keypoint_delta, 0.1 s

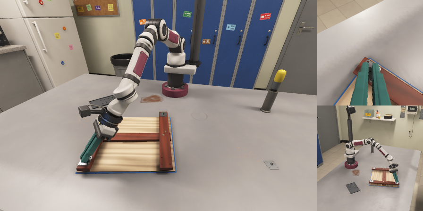R -243 381 314, -58 75 -33, -50 0 86, 6. Camera 434, -1 52 85, 100 2 0

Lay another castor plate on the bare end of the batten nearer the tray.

R500501500497501504503501494
